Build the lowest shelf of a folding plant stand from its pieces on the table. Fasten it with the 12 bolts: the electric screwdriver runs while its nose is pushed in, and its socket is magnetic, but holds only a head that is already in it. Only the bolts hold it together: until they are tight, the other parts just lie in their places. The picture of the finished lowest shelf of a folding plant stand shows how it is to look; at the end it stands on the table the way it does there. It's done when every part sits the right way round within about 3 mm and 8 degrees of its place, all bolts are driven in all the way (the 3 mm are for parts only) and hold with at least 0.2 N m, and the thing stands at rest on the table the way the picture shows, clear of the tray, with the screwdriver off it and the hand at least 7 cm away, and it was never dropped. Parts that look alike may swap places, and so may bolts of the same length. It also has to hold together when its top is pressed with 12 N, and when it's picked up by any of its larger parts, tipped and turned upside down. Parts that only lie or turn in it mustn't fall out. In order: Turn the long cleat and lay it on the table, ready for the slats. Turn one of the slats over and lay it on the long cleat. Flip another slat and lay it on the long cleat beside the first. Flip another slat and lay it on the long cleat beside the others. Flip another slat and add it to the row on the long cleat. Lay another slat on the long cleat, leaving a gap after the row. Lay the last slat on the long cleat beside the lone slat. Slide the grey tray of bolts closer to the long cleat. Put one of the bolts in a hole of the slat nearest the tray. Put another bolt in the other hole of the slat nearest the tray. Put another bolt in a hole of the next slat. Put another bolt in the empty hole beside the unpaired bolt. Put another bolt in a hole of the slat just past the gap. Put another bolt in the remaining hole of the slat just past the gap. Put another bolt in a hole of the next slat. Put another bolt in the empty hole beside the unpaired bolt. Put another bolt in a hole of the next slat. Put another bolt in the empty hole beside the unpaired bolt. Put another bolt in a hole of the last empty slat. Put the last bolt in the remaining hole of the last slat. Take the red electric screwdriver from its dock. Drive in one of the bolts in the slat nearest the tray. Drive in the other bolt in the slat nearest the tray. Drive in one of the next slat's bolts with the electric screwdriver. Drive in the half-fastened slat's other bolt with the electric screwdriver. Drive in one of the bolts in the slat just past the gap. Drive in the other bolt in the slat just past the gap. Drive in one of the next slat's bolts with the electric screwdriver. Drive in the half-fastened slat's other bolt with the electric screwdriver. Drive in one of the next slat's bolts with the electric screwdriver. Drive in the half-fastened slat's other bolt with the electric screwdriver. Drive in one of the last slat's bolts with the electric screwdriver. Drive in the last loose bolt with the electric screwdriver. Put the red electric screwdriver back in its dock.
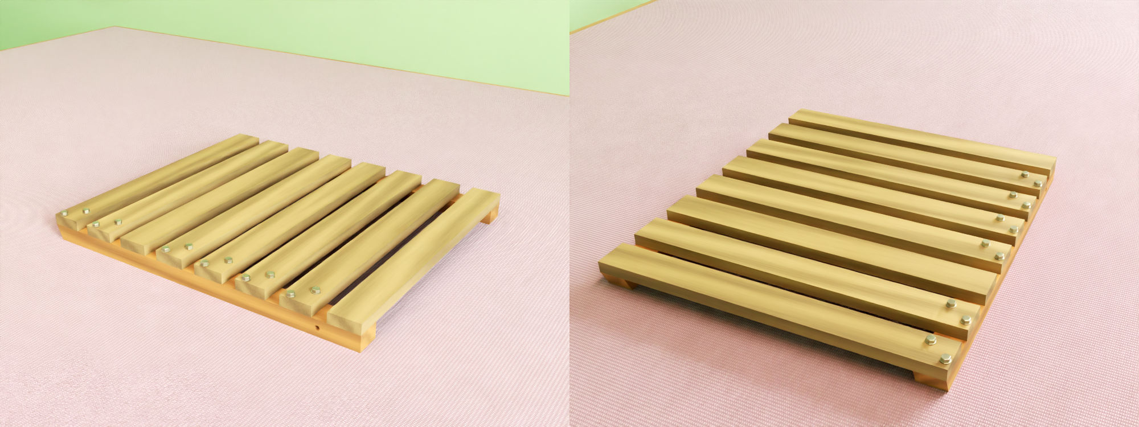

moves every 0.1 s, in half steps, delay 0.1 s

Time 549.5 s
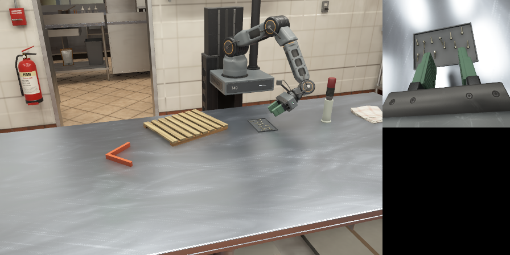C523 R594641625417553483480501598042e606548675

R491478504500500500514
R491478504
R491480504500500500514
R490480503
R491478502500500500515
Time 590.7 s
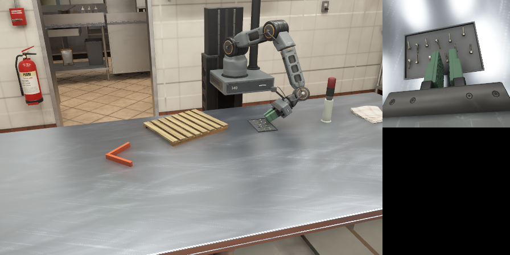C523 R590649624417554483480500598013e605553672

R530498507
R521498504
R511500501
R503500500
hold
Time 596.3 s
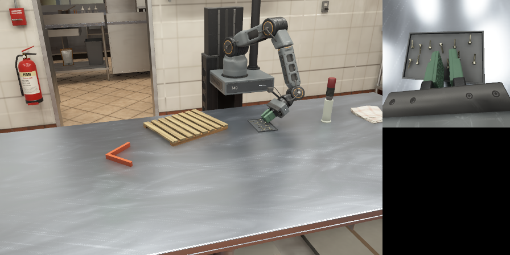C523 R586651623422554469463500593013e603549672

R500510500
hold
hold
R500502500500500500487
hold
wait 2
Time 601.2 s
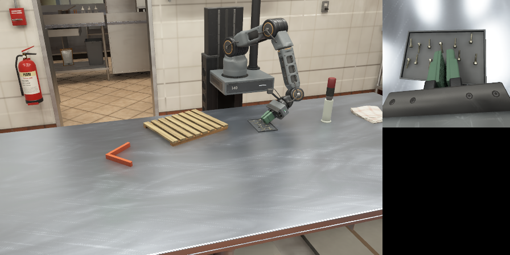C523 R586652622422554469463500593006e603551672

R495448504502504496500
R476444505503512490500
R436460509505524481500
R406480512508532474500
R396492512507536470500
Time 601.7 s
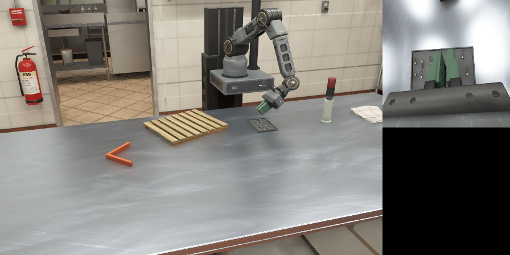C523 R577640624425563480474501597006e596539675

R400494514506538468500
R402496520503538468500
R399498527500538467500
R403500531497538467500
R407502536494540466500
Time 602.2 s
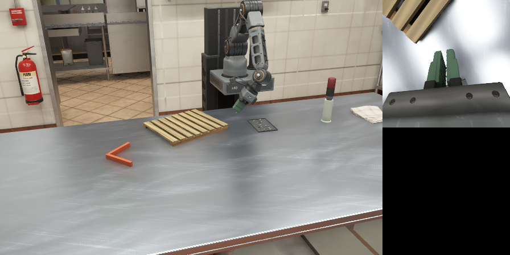C523 R550639629445583505510501600006e574529675

R410502541492540466500
R410502544490540467500
R414502549487540470500
R416504555484540469500
R418502558482540471500
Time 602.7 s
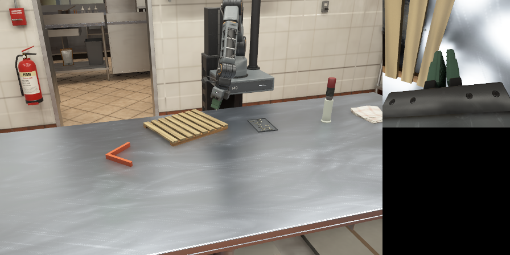C523 R525640641476596511546502589006e552523681

R422500560481540472500
R426502564477542473500
R431506565476540475500
R439512559477536480500
R454518545481528485500
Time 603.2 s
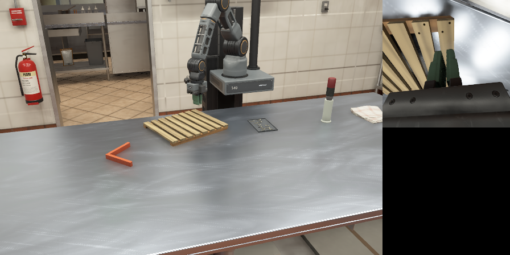C523 R505641658502600495576502565006e535519694

R477526523491514492500
R495526504499504498500
R502516496
R502504499
hold
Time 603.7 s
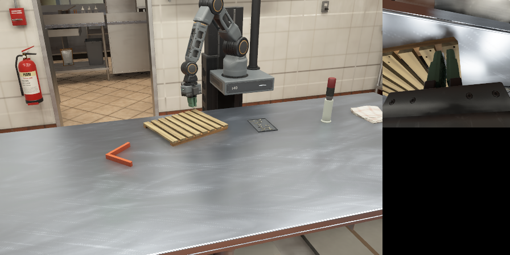C523 R500646662506599488582502557006e527522696

hold
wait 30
R500502500
R500506503499500498500
R499510506
R498512504
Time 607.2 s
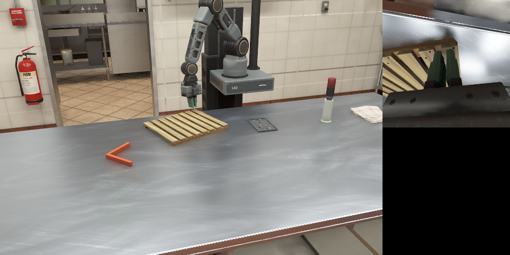C523 R500647662506599488582502557006e526523696

R498510501
R499506498
hold
R500502500
R503502500
R502502499
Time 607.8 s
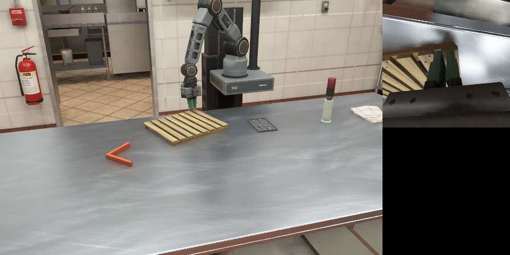C523 R500649663507599488582502557006e525524695

hold
hold
R503500500
hold
R500500500499498498500
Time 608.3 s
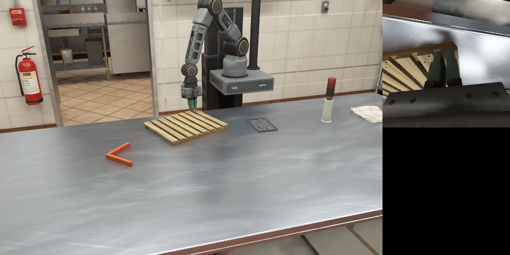C523 R500649663506599488582502557006e525524695

R500502500492498493500
R498504501487500490500
R498506501484500489500
R498504501483500488500
R497502502483500488500
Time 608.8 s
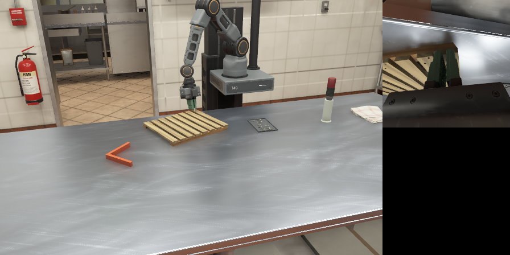C523 R500650663513597479582501558006e522525697

R498502504484500489500
R500502503491500494500
R501502502496500498500
hold
hold
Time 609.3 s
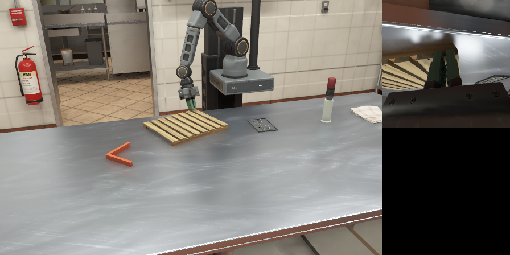C523 R500650663519593470582501557006e519527699

hold
hold
hold
hold
R500500500500500500514
R500500500500500500507
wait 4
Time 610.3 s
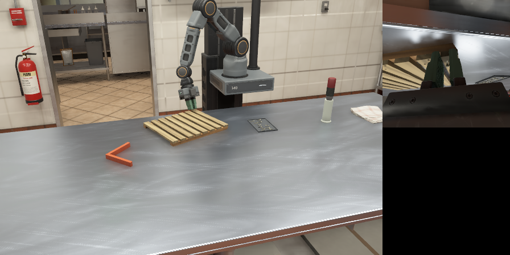C523 R500651663519593470582501557013e519527699

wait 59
R500494503
R498480504
R501466502504498502500
R508456494509492506500
R526462478517484512500
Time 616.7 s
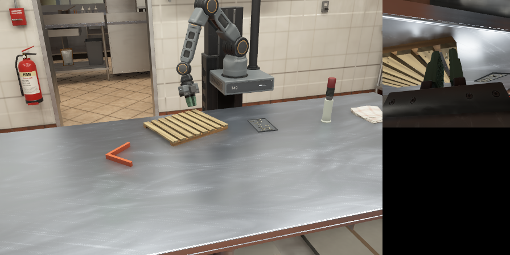C523 R500645664519594472581501558013e521524701

R550480457526476521500
R568494440528470527500
R574496436529468531500
R578496440527468532500
R581498445526468533500
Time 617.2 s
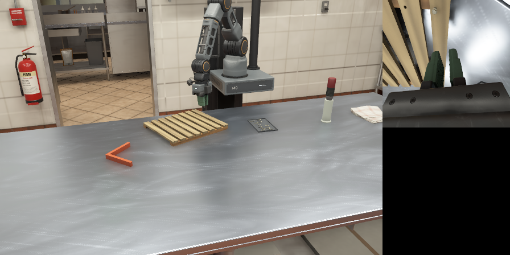C523 R516641650501600496564502577013e537519692

R582498450524470535500
R584496455521470534500
R587498459518470537500
R588500463516470538500
R590502469514470537500
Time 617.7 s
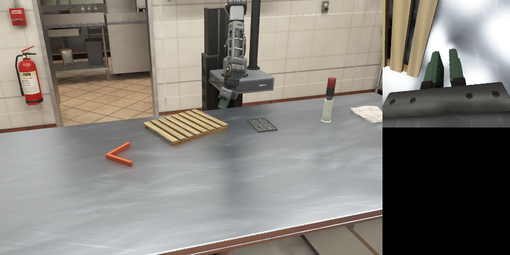C523 R539640637468594512538501593013e557523680

R592502475511470537500
R595502480509470538500
R596502484509470538500
R593504489506470538500
R595508495504470538500
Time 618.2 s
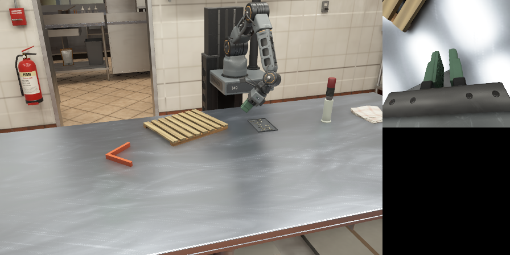C523 R565641632434575507510500599013e581532674

R590514499500472536500
R580520499499476531500
R559524498500482523500
R529528498499492511500
R507524500500498503500
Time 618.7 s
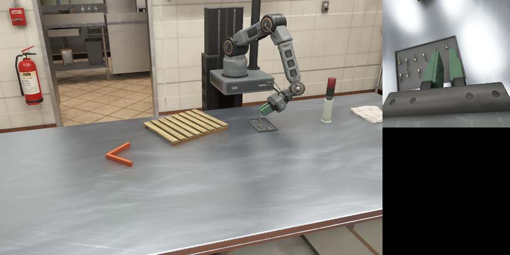C523 R585645631417554491489500599013e602546673

hold
hold
hold
hold
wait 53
R506502498500498500500
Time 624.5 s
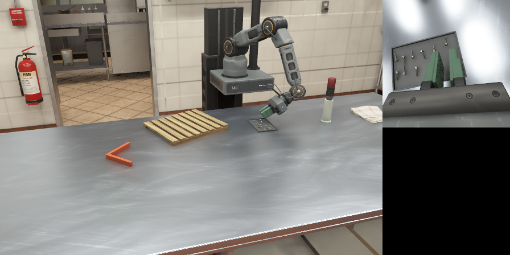C523 R585648631416554491489500599013e603548673

R515504496500494500500
R525502493500490500500
R533500490500488500500
R530500490500490500500
R522500493500492500500
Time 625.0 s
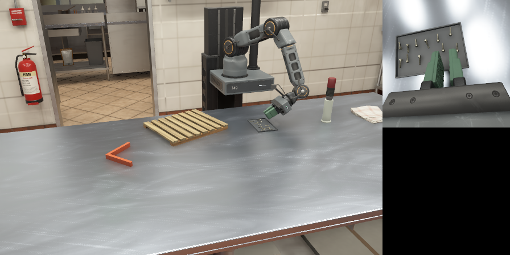C523 R591648630417554485481500598013e606550674

R512498496
R504500499500498500500
hold
R500500500
hold
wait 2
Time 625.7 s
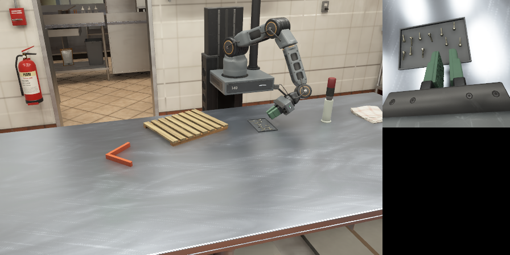C523 R593648629418554482479500598013e607550675

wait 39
R494500499
R479500496
R464502492
R451502489
R451504489
R463508491
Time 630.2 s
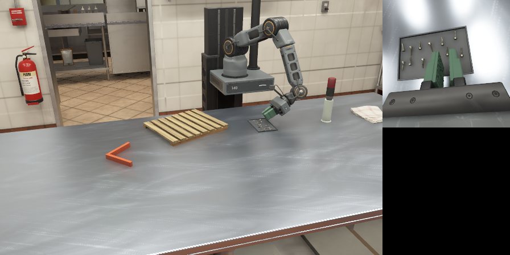C523 R586648628418554482479500598013e604549673

R478512494
R490516497
R497514500
R500508500
hold
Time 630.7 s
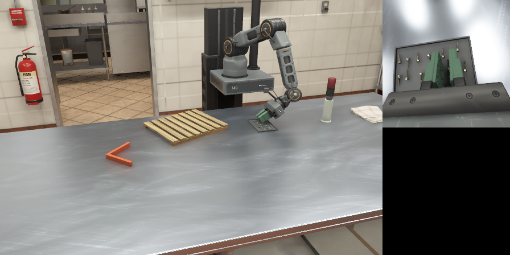C523 R580652626418554482479500598013e601551670

hold
R500500500500500500487
hold
hold
hold
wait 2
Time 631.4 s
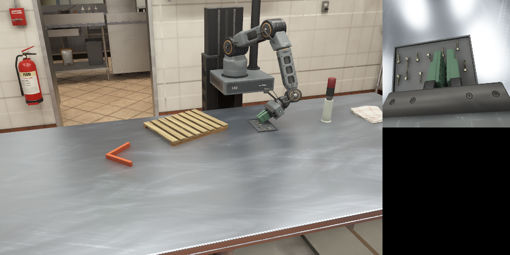C523 R581652626418554482479500598006e601551670

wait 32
R501494502
R503482500
R503466500499502498500
R497448502500504497500
R478446507501510492500
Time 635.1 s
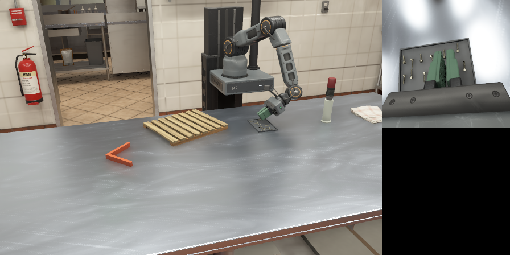C523 R581647626418555483479500598006e601548671

R440464511503520480500
R411484515504528472500
R399492517503532468500
R401494518500534467500
R406496522497534467500
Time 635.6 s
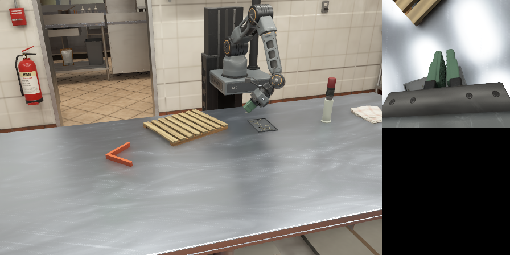C523 R564640629428570499498500600006e585534673

R408500528494534466500
R409500532493534468500
R408502538492534466500
R412502543490534467500
R417502546486534468500
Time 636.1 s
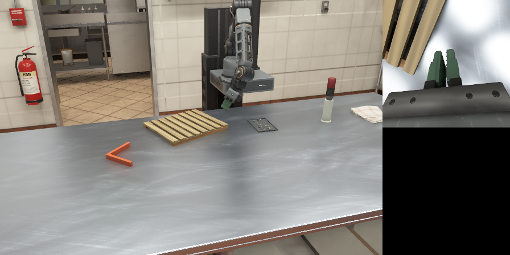C523 R537640638459590514533501594006e563525677

R421502551484534469500
R420502556482536471500
R419502559480536470500
R425504563478536471500
R430504566477536473500
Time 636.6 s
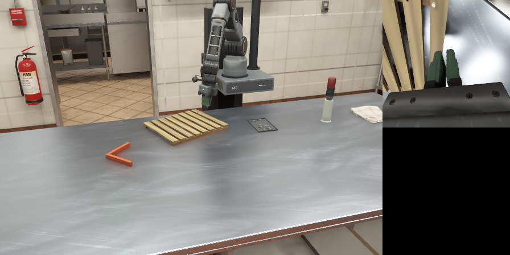C523 R515640653490599506563502578006e543520688

R437506566476534475500
R447512556478530481500
R462520542483522488500
R480526520490512493500
R495524504498504497500
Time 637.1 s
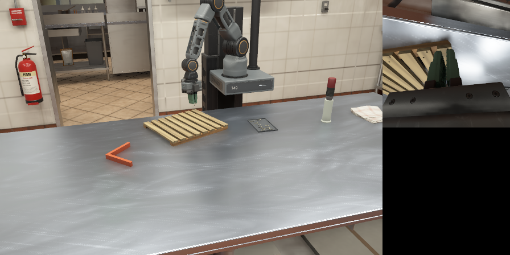C523 R500644667506599488582502558006e528519700

hold
R502504499
hold
hold
hold
hold
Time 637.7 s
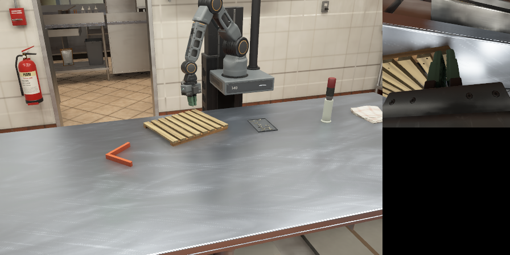C523 R500647667507599488582502557006e526521699

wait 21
R502504499
R503512498
R502514499
R500510500
R500508500
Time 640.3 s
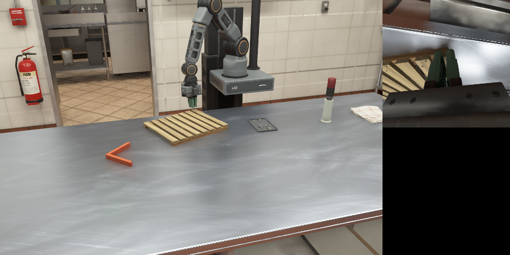C523 R501649667507599488582501557006e525523698

hold
hold
R502506499
hold
R500508497
R502508496
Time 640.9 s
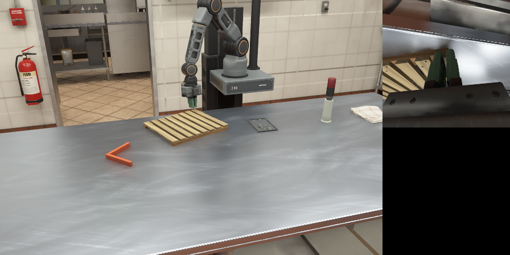C523 R501649667507599488582502557006e525523697

R504508499
R504506499
hold
R502508499495500496500
R502510499487500490500
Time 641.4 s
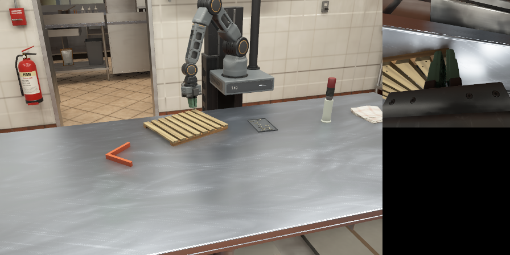C523 R500649667507599487582502557006e525523697

R501510502485500487500
R500510503486500488500
R500510503486500491500
R500512503486500491500
R501512504490500493500
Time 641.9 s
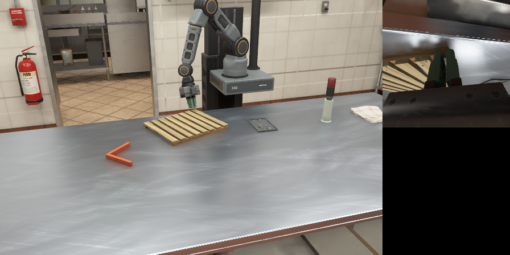C523 R500650667517595472582502557006e520525700

R502514503495500494500
R502514503
R501516502500500500500
hold
R501514502503500500500
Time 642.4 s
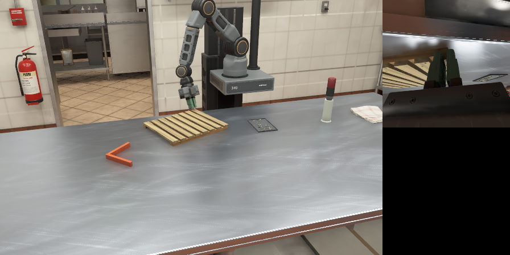C523 R500651667521592467582502557006e517526701

R501512502
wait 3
R501510502
R501502502504500502500
R500494503505500504500
R501488502509500506500
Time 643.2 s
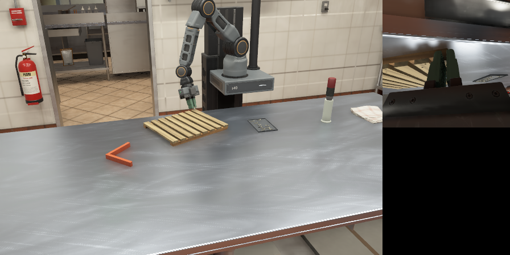C523 R500651668521592468582501557006e517526701

R503486500514500509500
R502488499521500514500
R499490498525500516500
R499492498521500514500
R499494498514500512500
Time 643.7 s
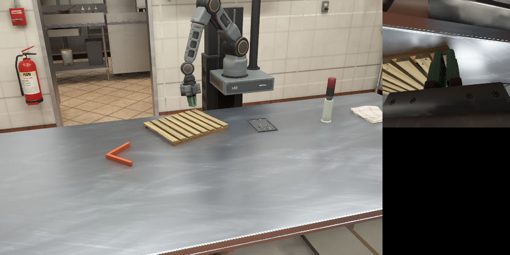C523 R500647667510598483582501557006e524522700

R500498500508500507500
R500500500
hold
hold
hold
hold
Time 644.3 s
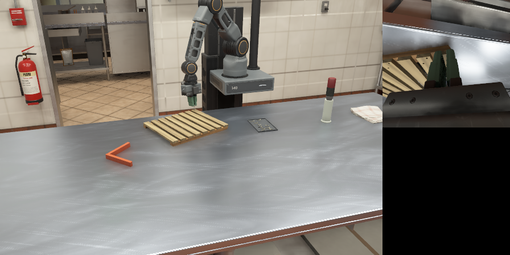C523 R500647667506599488582502557006e526522698

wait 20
R500502500
R500508500
R500512500
R500512500
R500510500
R498506501
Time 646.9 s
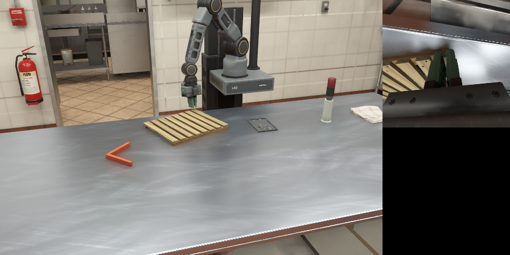C523 R500649667506599488582502557006e525523697

hold
R501500502
R503500500
R500498497
hold
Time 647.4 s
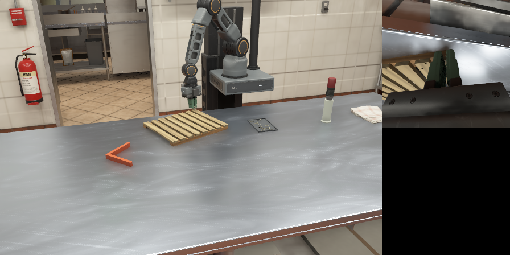C523 R500650667506599488582502557006e524523697

R502500499
hold
R502500499
hold
R502500499
hold
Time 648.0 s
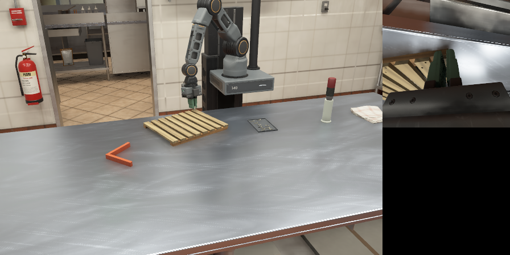C523 R501650667506599488582502557006e525523697

R500500497
hold
hold
R501502502498500497500
R500504503490500493500
R498504504484500489500
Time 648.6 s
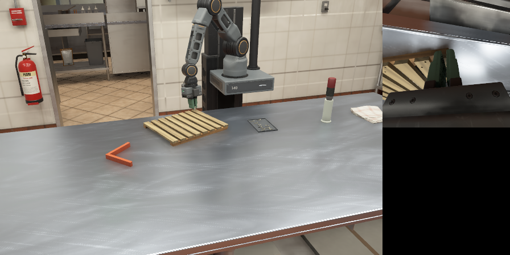C523 R501650667507599487582501557006e524524697

R498504504483500488500
R498504501483500488500
R498504501484500489500
R498506501486500491500
R500508503491500494500
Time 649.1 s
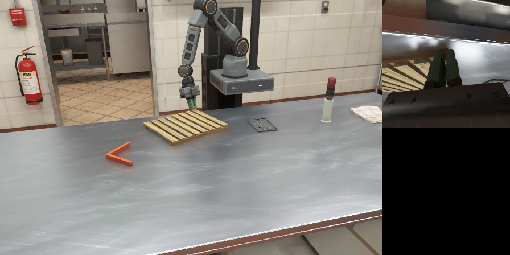C523 R501650667518595473582501557006e519525700

R500508503496500498500
R501510502499500498500
R501512502
hold
hold
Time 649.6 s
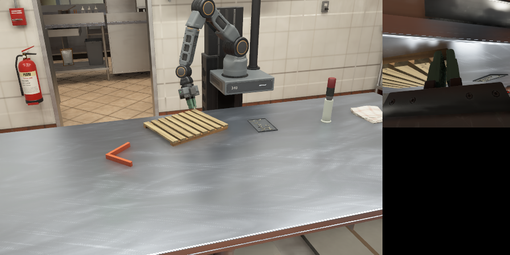C523 R500651667521592467582502557006e517527702

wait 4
R501506502
R501498502507500502500
R503492500509500506500
R502486499510498507500
R500486500519500511500
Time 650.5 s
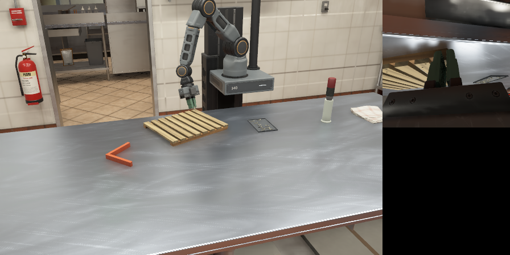C523 R501650668520593470582501557006e518525701

R500488500525500516500
R500490497522500516500
R499494498517500512500
R497496500510500507500
R500498500
